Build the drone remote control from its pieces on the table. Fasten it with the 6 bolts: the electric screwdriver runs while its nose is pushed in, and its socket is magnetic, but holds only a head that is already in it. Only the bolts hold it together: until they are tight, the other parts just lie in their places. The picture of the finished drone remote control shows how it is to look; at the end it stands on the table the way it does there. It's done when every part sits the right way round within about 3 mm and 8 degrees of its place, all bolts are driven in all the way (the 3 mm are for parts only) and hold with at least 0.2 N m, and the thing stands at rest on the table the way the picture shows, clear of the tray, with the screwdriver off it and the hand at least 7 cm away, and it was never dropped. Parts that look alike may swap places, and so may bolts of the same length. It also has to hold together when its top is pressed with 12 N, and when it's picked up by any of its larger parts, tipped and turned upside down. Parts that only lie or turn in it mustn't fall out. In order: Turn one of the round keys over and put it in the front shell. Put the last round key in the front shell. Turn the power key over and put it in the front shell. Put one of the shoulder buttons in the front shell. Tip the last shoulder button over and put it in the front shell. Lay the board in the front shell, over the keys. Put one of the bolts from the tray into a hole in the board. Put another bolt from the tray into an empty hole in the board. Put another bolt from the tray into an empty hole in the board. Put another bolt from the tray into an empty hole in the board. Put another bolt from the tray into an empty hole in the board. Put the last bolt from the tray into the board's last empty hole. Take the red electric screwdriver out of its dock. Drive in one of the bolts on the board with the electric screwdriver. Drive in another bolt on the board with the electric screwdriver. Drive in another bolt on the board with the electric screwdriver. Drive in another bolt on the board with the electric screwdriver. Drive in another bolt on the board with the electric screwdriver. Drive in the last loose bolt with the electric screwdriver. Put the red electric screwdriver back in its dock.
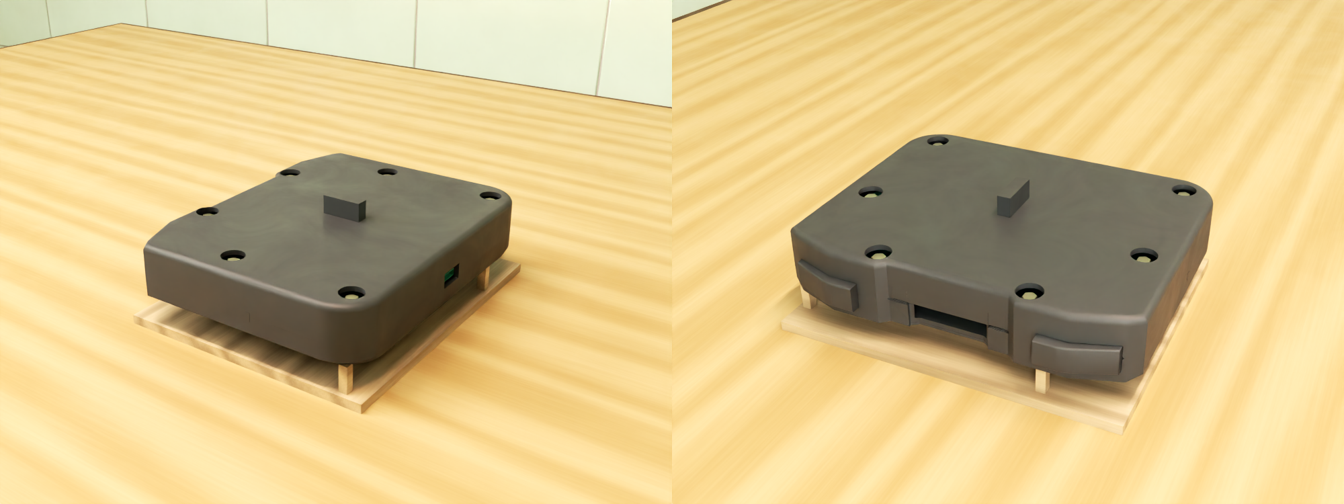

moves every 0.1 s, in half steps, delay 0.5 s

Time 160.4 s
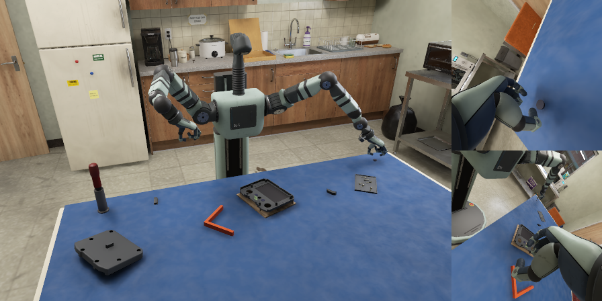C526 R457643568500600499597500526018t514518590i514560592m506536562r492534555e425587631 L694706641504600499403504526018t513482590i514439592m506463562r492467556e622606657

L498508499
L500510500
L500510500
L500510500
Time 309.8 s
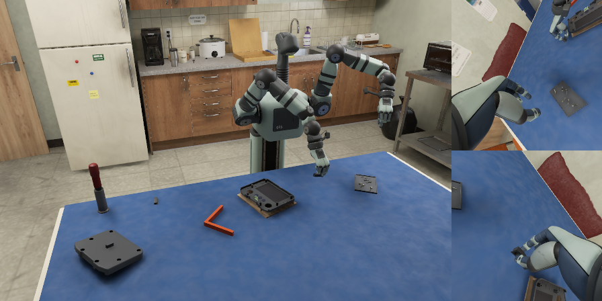C526 R595683560501598519527518405002t513529604i515548606m506538553r492537547e538588604 L670643600499600501525499597014t513479604i513442605m506463562r492466555e627573653

R439498501497538503500
R438498503497538503500t501510497
R438498503497536503500
R438500503497536503500
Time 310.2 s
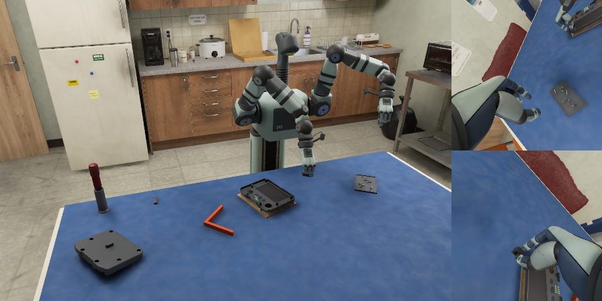C526 R582682560505599515498515401002t514529604i514548606m506538553r492537547e535585606 L671643600499600501525499597014t513479604i513442605m506463562r492466555e627573653

R439502501497538503500
R439504501498538506500
R436506503498538506500
R436508503499536504500
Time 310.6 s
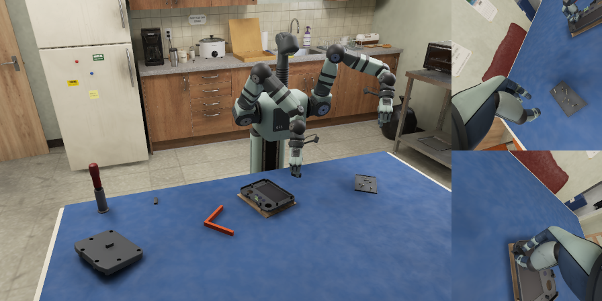C526 R569682560507599510469512406002t514528604i514548606m506538553r492537547e534583608 L670643600499600501525499597014t513479604i513442605m506463562r492466555e627573653

R434508502499536504500
R430508503498538506500
R428508502498538506500
R424508503499536504500
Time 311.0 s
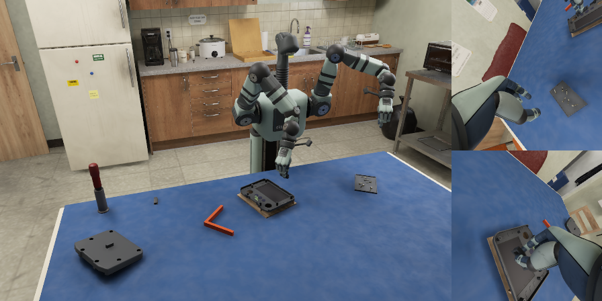C526 R556683560506600506443509418002t514528604i514548606m506538553r492537547e532583608 L670643600499600501525499597014t513479604i513442605m506463562r492466555e627573653

R420514502499534504500
R416520500501532504500t500510497
R422526500501524504500e465520470
R433532500499514502500
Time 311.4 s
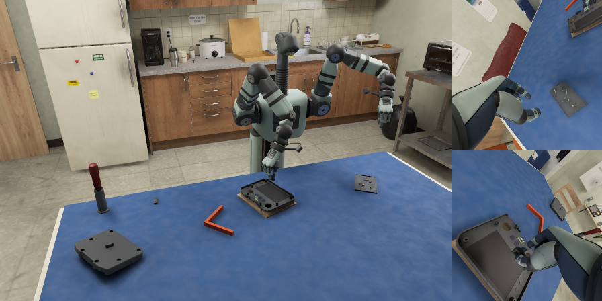C526 R541685560504600504422506437002t514528604i514548606m506538553r492537547e530584606 L670643600499600501525499597014t513479604i513442605m506463562r492466555e627573653

R454532500
R475526500
R489516501
hold
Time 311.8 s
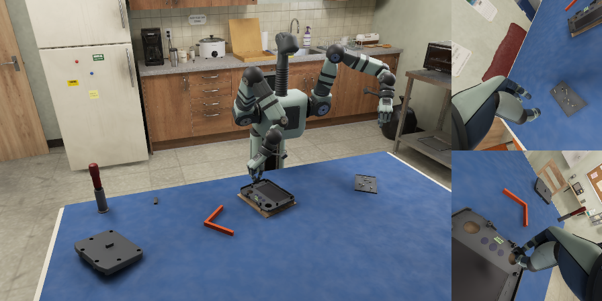C526 R524688560502600503408503460002t514528604i514548606m506538553r492537547e524586602 L670643600499600501525499597014t513479604i513442605m506463562r492466555e627573653

hold
Rt502510497
hold
hold
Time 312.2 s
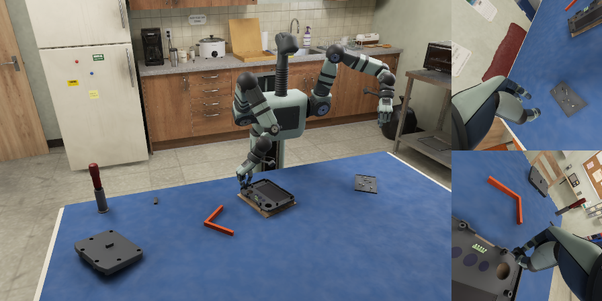C526 R513695560502600502406502466002t513528604i514548606m506538553r492537547e518590597 L670643600500600501525499597014t513479604i513442605m506463562r492466555e627573653

hold
hold
hold
hold
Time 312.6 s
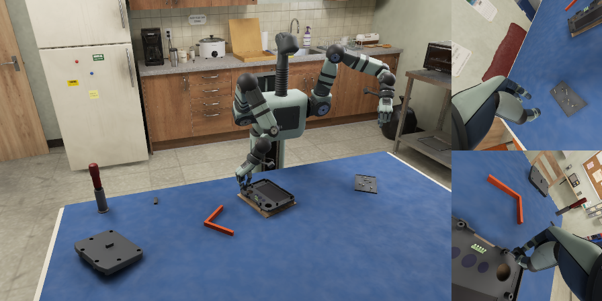C526 R513696560501600502406502466002t513528604i514548606m506538553r492537547e518591596 L670643600500600501525499597014t513479604i513442605m506463562r492466555e627573653

hold
hold
Rt501510497
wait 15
R499500504
R498506506497496501500i502488496
R498512508495494503500
R498514506495496503500
R499512504
R497506501
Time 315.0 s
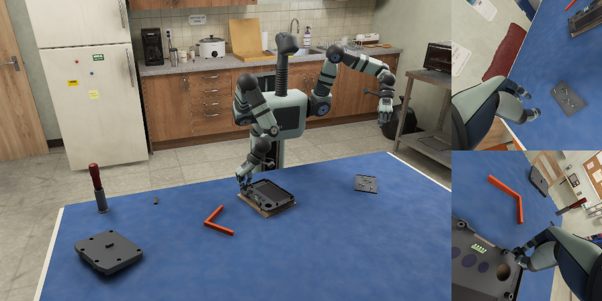C526 R513696560501600502406502466002t513528604i514548606m506538553r492537547e519591596 L670643600500600501525499597014t513479604i513442605m506463562r492466555e627573653

hold
hold
hold
hold
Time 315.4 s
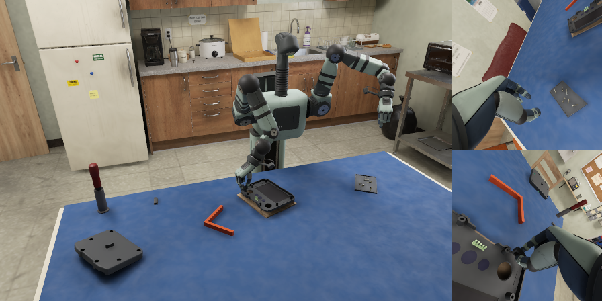C526 R512698561500600500407499463002t513528604i514548606m506538553r492537547e520592595 L670643600500600501525499597014t513479604i513442605m506463562r492466555e627573653

hold
R499500502
R499504502
R499508502
R500508500
R500508500
R499508502
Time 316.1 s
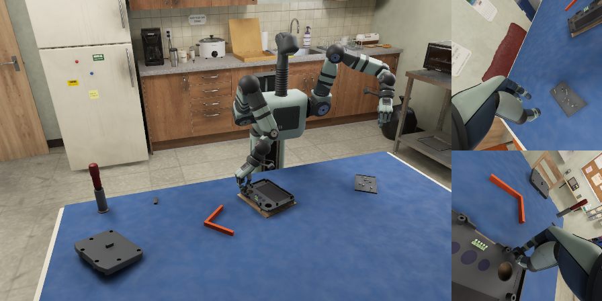C526 R512699560500600500407499463002t513528604i514548606m506538553r492537547e520592594 L670643600500600501525499597014t513479604i513442605m506463562r492466555e627573653

R499508502
R499508502
R499498502
hold
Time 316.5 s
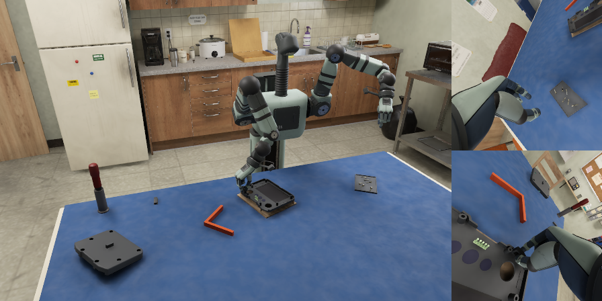C526 R512701560500600500407500463002t513528604i514548606m506538553r492537547e521593593 L670643600500600501525499597014t513479604i513442605m506463562r492466555e627573653

hold
hold
hold
hold
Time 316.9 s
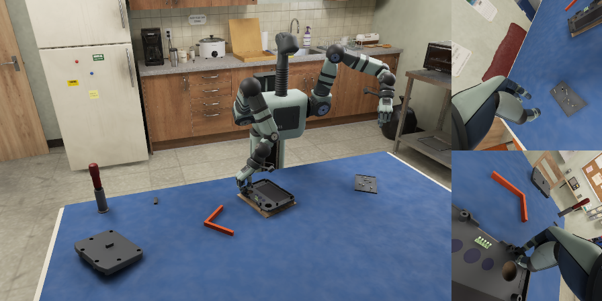C526 R512702560499600499407499463002t513528604i514547606m506538553r492537547e521595592 L670643600499600501525499597014t513479604i513442605m506463562r492466555e627573653

hold
hold
hold
hold
R497498501
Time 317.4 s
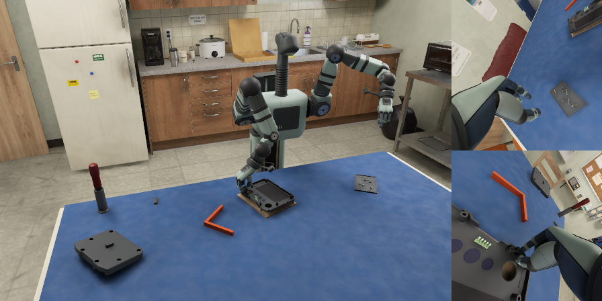C526 R512702560500600500407499463002t513528604i514548606m506538553r492537547e521594593 L670643600499600501525499597014t513479604i513442605m506463562r492466555e627573653

hold
R498496499
R499496497
hold
R500498500499498502500
R500498500499492502500
R498500499500486500500
R496500499500484500500t502511497
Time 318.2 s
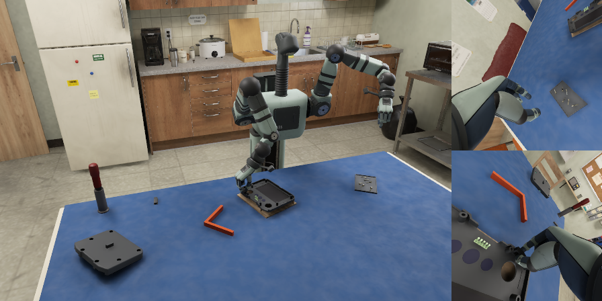C526 R512701560500600500407499463002t513528604i514548606m506538553r492537547e521594593 L670643600500600501525499597014t513479604i513442605m506463562r492466555e627573653

R496500499500482500500
R496500499498486499500
R494500498498490499500
R496500499500494500500
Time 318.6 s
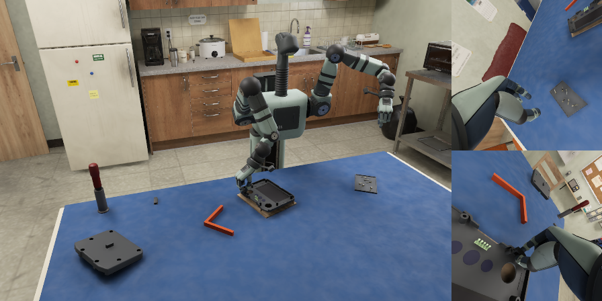C526 R512701560499600499408499460002t513528604i514548606m506538553r492537547e521594593 L670643600500600501525499597014t513479604i513442605m506463562r492466555e627573653

R496502501
hold
hold
Ri501489496
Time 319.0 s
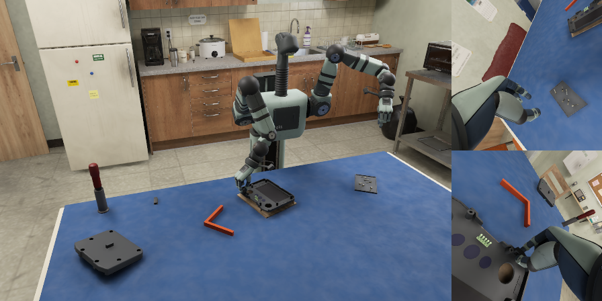C526 R512701559499600499414499450002t513528604i514548606m506538553r492537547e519593593 L670643600500600501525499597014t513479604i513442605m506463562r492466555e627573653

hold
hold
hold
Rt501509497i501492497
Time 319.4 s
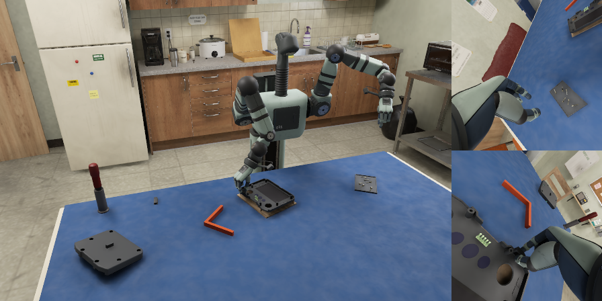C526 R511702559499600499415499447002t514528604i514547606m506538553r492537547e519593593 L670643600499600501525499597014t513479604i513442605m506463562r492466555e627573653

Rt500503499i500497499
Rt500499500i500501500
hold
Rt500499500i500501500
Ri500501500
Rt500498500i499503500
Rt500494500i499507500m500500502r500499502
Rt500493500i499508500m500497504r500499504
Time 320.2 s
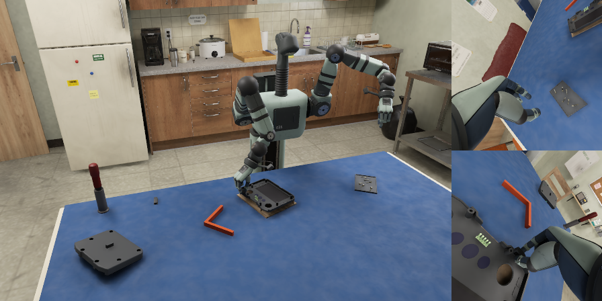C526 R511702559499600499415499447004t513527604i513548606m506538553r492537547e519593593 L670643600499600501525499597014t513479604i513442605m506463562r492466555e627573653

Rt500496500i500506500m500499504r500499504
Rt499500500m499499506r500499505
Rt500502500r500499504
R499498502m500500504r500499504
R499488502m500500502
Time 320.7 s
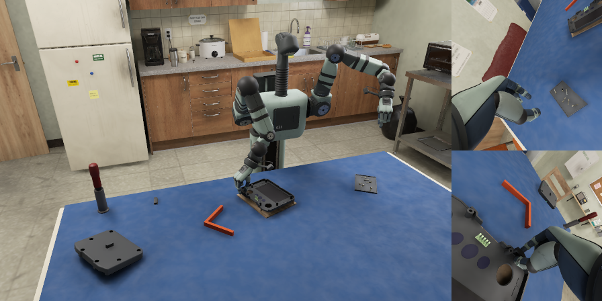C526 R511702559499600499415499447008t513524605i513551606m506538553r492536547e519593593 L670643600500600501525499597014t513479604i513442605m506463562r492466555e627573653

R499478502m500500502
R499470502t500498500i500502500m500500502
R499464502t500499500i500500499
R502458501t500496500i500503500
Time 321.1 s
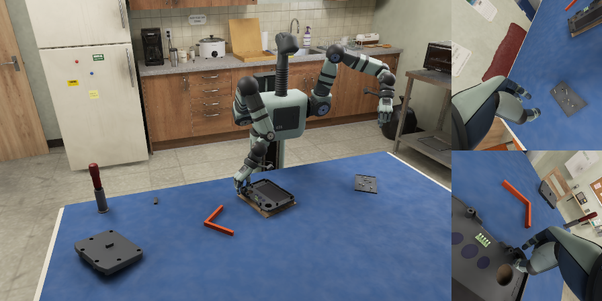C526 R511702559499600499415499447014t513521605i513557606m505536559r492535553e519593593 L670643600500600501525499597014t513479604i513442605m506463562r492466555e627573653

R502456501t499500500i500500499
R502462501t500497500i500504500
R500474500t500494500i500506500
R500486500
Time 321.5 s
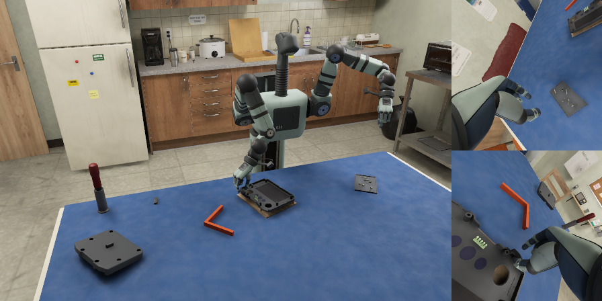C526 R511698559499600499415498447013t513521605i513558606m505536562r492534555e518590596 L670643600500600501525499597014t513479604i513442605m506463562r492466555e627573653

hold
hold
hold
hold
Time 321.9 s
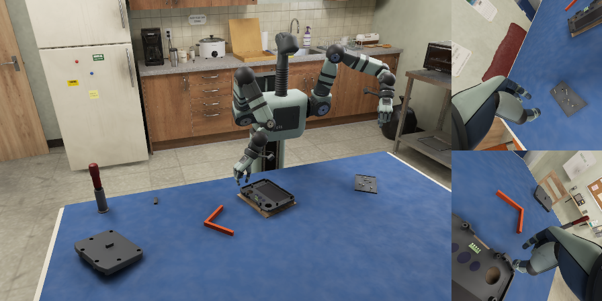C526 R511689559499600499415499447016t512519605i513559605m505536562r492534555e516585603 L670643600500600501525499597014t513479604i513442605m506463562r492466555e627573653

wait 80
B499498500
B495491500
B488478500
B481465500
B475456500
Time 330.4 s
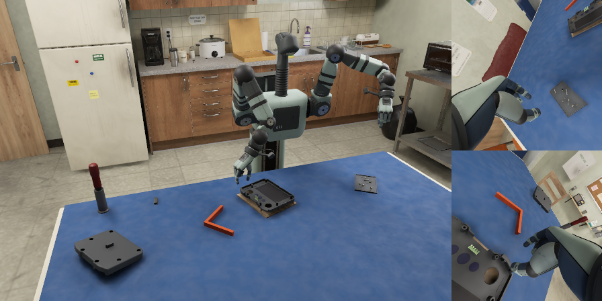C526 R511687559499600499415499447025t512513605i513565605m505536562r492534555e515584604 L670643600500600501525499597014t513479604i513442605m506463562r492466555e627573653

B473451500
B473452500
B476457500
B481465500
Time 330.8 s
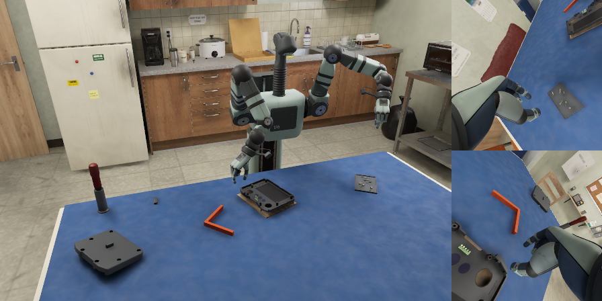C526 R506687560498600499415498447025t513513605i513565605m505536562r492534555e511584605 L665644601499600501525499597014t513479604i513442605m506463562r492466555e622573654

B487476501
B494490500
hold
hold
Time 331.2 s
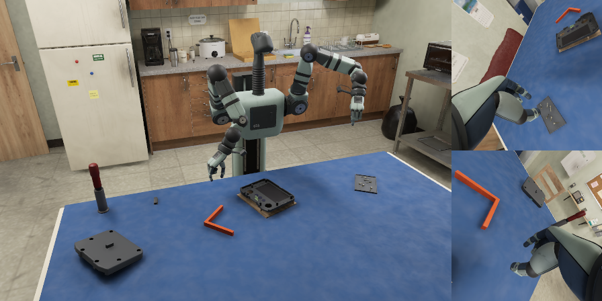C526 R480687567499600499415499448025t513513605i513565605m505536562r492534555e488584611 L639643608500600501525499597014t513479604i513442605m506463562r492466555e599573660

hold
hold
hold
hold
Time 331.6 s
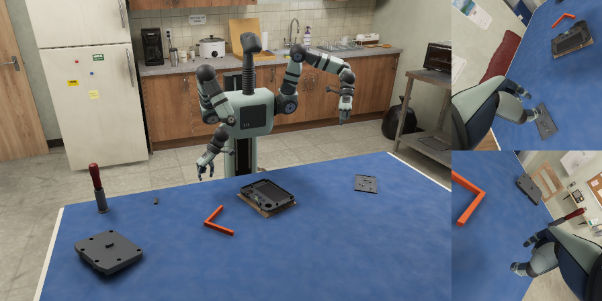C526 R471687569499600499415499447025t513513605i513565605m505536562r492534555e476584614 L629643610500600501525499597014t513479604i513442605m506463562r492466555e588573663

hold
hold
hold
hold
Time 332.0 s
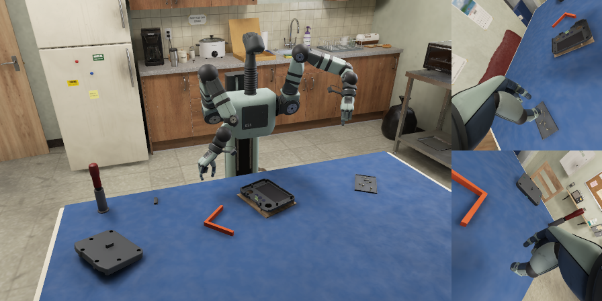C526 R472687569499600499415499447025t513513605i513565605m505536562r492534555e476584614 L631643610499600501525499597014t513479604i513442605m506463562r492466555e588573663

hold
hold
hold
hold
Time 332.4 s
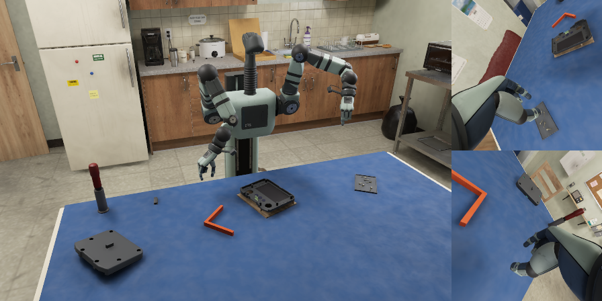C526 R472687569499600499415499447025t513513605i513565605m505536562r492534555e476584614 L631643610500600501525499597014t513479604i513442605m506463562r492466555e588573663

hold
hold
E491500
E472500
E454500
E452500
E467500
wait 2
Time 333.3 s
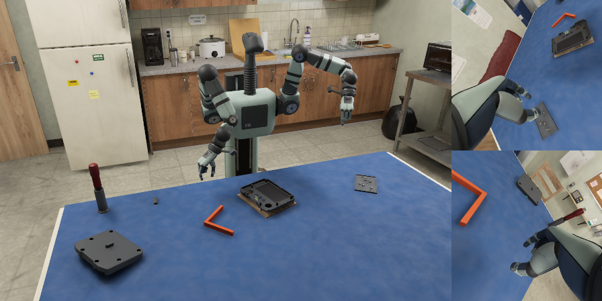C526 R472687569499600499415499447025t513513605i513565605m505536562r492534555e476584614 L631643610500600501525499597014t513479604i513442605m506463562r492466555e588573663

hold
hold
hold
hold
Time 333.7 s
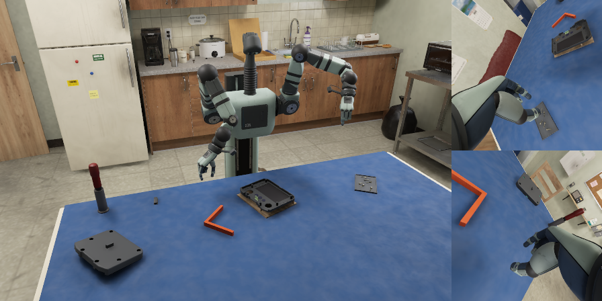C526 R472687569499600499415499447025t513513605i513565605m505536562r492534555e476584614 L631643610500600501525499597014t513479604i513442605m506463562r492466555e588573663

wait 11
R494498501502496502500t500498500i500502500
R486496499508488505500t500494500i500506500
R476492496511480507500t500492500i500508500
R471490493515476510500
R464490494517472512500
R464490494517472514500
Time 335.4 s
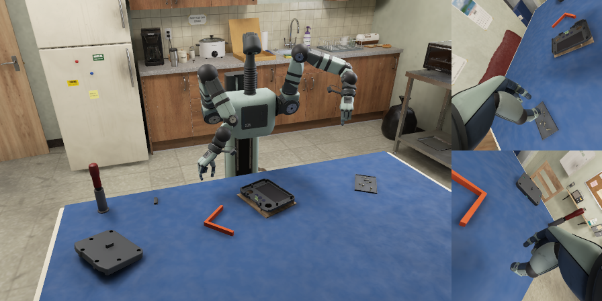C526 R472687569499600499415498447025t513513605i513565605m505536562r492534555e476584614 L631643610500600501525499597014t513479604i513442605m506463562r492466555e588573663

R464490494515472514500
R464490494515470516500
R462490496514470518500
R462490496512472517500
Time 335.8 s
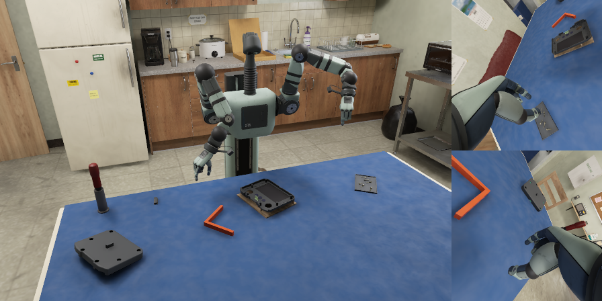C526 R466686568492599508425499434036t512506605i513573606m505536562r492534555e473583615 L631643610500600501525499597014t513479604i513442605m506463562r492466555e588573663

R464492496510472517500
R464492494510470517500
R464494494510470519500
R462494496508472519500
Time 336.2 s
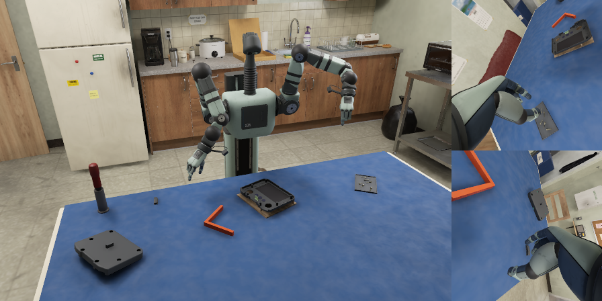C526 R458684566477596517441500419037t512505605i513573605m505536562r492534555e469583616 L631643610500600501525499597014t513479604i513442605m506463562r492466555e588573663

R462494496508472519500
R460494496506472521500
R460494498504472521500
R460496496504472521500
